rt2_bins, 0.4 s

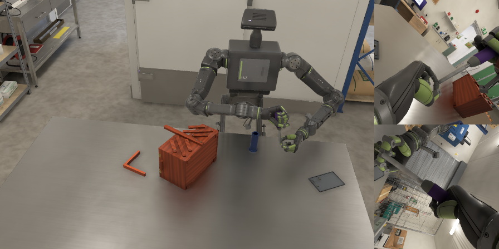R 548 134 1058, 73 68 -9, -67 73 14, 0, tips 35 63 103, 20 37 69, 6 36 68, -9 33 64, -22 38 55. L 480 124 888, 14 -99 -9, -99 -15 7, 0, tips 18 -41 106, 19 -53 107, 7 -45 63, -10 -43 56, -22 -42 51. Base. Camera 1960 -254 2090, -80 -5 -60, -7 100 1

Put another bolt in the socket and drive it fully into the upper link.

0 128 128 128 128 128 128 255 128 128 128 128 128 128 128 128 128 128 128 128 128 128 128 128 128 127 128 128 128 255 128 127 128 128 128 128 128 128 128 128 128 128 128 128 128 128 128 128
